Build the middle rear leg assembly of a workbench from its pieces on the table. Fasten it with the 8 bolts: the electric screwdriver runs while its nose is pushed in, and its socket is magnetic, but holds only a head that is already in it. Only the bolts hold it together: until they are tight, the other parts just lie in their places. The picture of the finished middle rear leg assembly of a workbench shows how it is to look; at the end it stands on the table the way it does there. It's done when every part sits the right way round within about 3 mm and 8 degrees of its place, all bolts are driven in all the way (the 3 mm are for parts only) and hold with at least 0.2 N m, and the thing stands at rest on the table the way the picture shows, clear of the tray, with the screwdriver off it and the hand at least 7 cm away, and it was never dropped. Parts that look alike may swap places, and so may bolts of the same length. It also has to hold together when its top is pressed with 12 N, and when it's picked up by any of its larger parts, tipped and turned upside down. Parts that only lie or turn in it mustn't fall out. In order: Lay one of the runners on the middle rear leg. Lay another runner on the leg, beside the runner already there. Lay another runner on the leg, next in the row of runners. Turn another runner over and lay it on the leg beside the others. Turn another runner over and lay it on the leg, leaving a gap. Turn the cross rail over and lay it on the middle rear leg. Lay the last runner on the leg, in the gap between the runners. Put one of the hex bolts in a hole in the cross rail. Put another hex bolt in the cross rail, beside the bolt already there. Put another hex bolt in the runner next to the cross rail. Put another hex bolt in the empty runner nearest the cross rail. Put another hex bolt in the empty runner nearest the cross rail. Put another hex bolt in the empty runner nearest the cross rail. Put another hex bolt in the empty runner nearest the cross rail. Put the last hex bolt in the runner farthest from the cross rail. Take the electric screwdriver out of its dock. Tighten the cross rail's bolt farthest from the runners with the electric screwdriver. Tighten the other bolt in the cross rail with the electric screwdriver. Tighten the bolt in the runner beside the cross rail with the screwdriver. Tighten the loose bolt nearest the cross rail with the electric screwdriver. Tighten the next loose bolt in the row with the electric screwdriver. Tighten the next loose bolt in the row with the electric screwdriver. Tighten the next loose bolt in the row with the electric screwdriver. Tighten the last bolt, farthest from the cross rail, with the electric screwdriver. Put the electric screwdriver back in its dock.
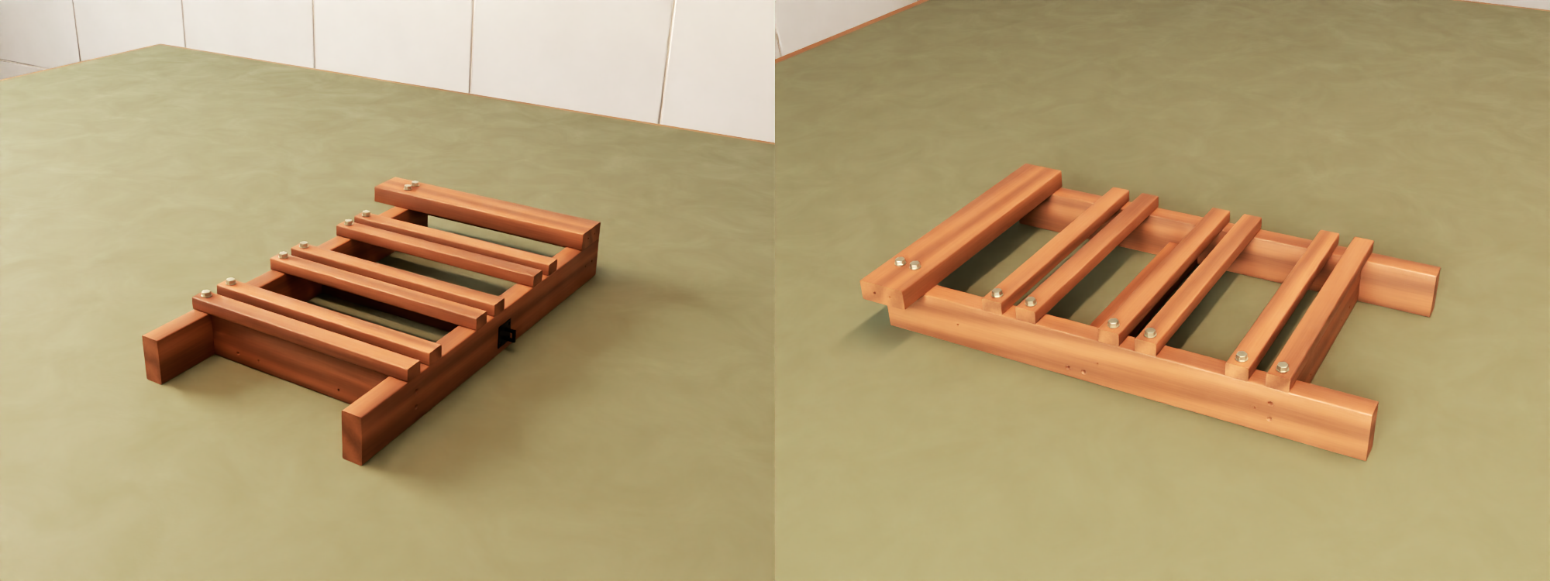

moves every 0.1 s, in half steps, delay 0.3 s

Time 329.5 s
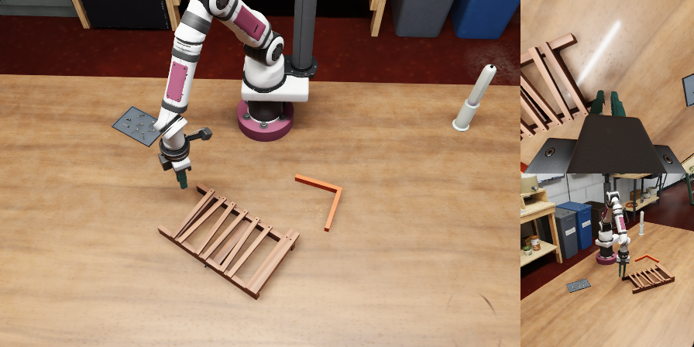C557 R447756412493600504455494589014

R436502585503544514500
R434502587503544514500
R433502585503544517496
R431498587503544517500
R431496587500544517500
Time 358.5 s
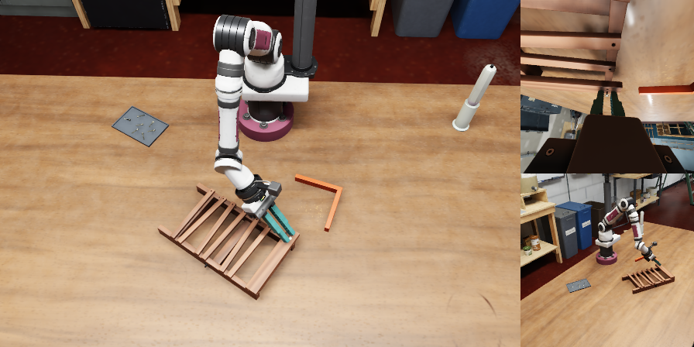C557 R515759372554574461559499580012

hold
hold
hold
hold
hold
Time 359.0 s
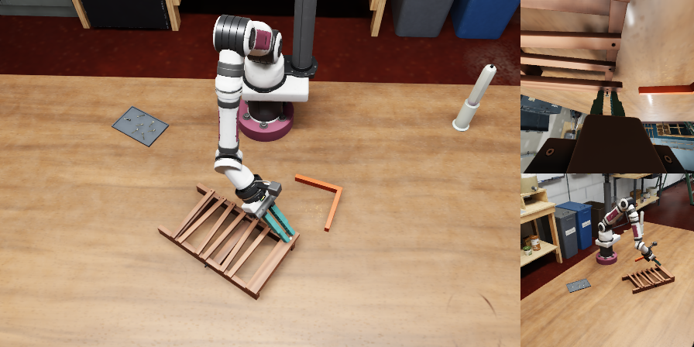C557 R515759372554574461559499580012

hold
hold
hold
hold
hold
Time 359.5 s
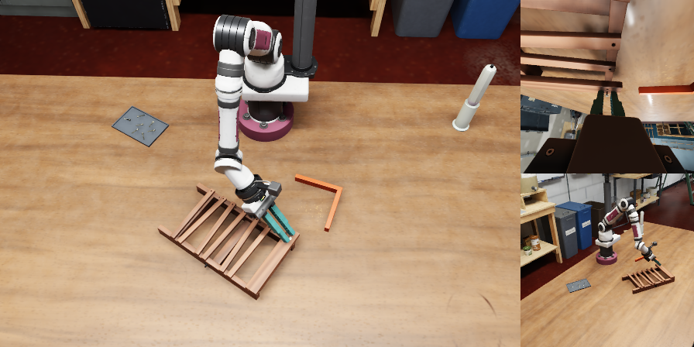C557 R515759372554574461559499580012

hold
hold
hold
hold
hold
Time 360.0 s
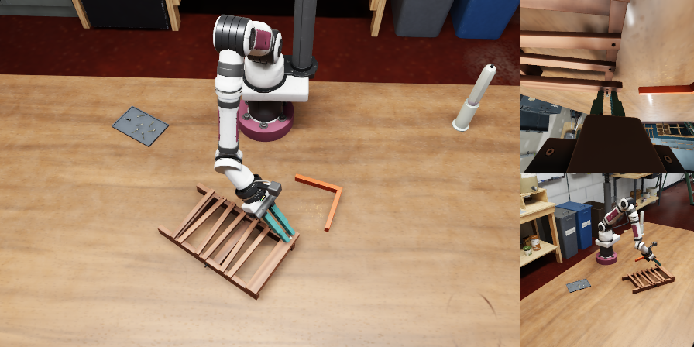C557 R515759372554574461559499580012

hold
hold
hold
hold
hold
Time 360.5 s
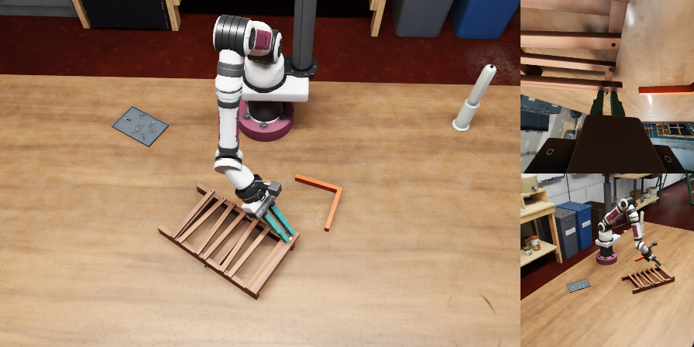C557 R515759372554574461559499580012

hold
hold
hold
hold
hold
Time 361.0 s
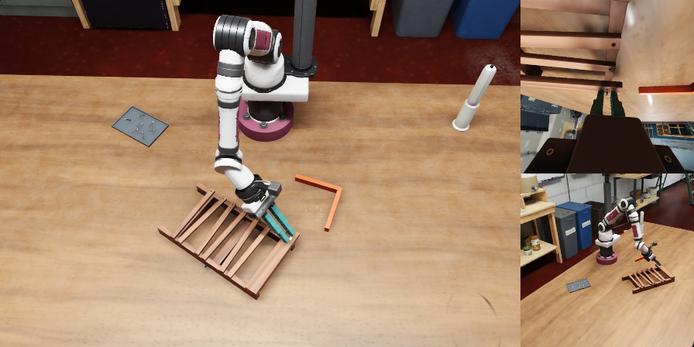C557 R515759372554574461559499580012

hold
hold
hold
hold
hold
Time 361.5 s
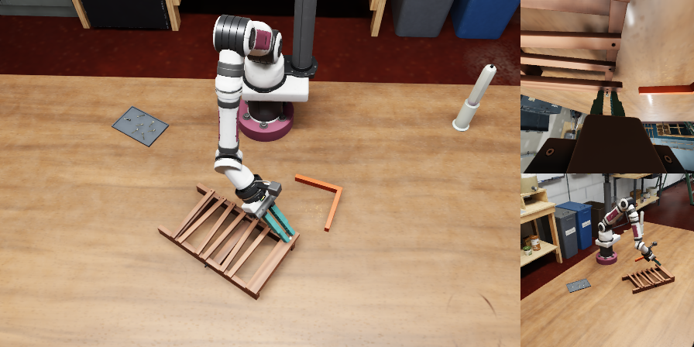C557 R515759372554574461559499580012

hold
hold
hold
hold
hold
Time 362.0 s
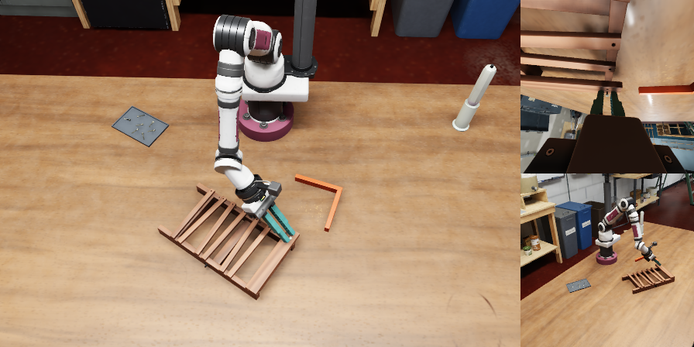C557 R515759372554574461559499580012

hold
hold
hold
hold
hold
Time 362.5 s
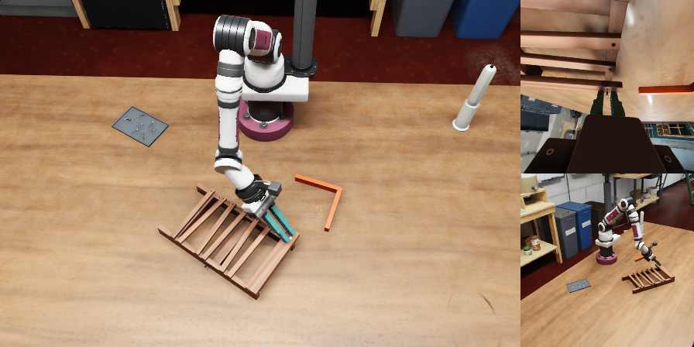C557 R515759372554574461559499580012

hold
hold
hold
hold
hold
